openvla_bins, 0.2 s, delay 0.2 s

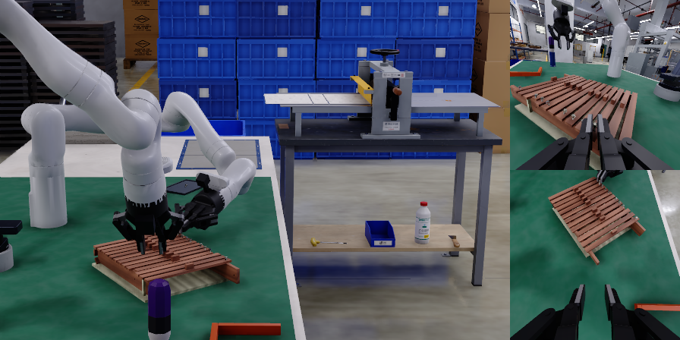R -198 139 1489, -1 72 70, 100 0 2, 28. L -178 135 1918, -45 38 -81, -89 -23 39, 6. Camera 669, 0 -97 -24

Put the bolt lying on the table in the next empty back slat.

128 128 128 128 128 128 84 128 129 129 128 128 128 1
